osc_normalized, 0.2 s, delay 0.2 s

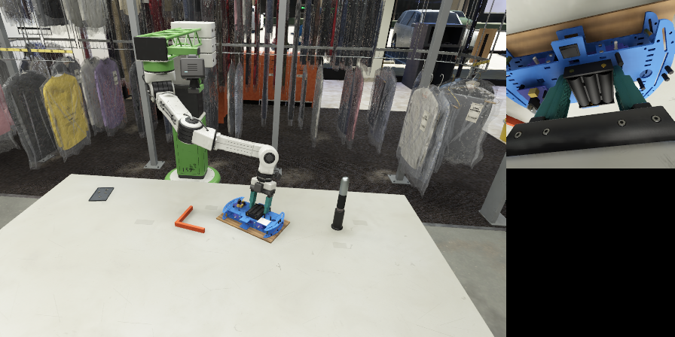R 743 517 63, 23 -12 -97, 48 88 0, 61. Base. Camera 1821 567 810, -88 -6 -46, -8 100 2

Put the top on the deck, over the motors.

[0.009, -0.003, 0.000, 0.000, 0.000, 0.000, 0.05, 0.000, 0.000, 0.000]
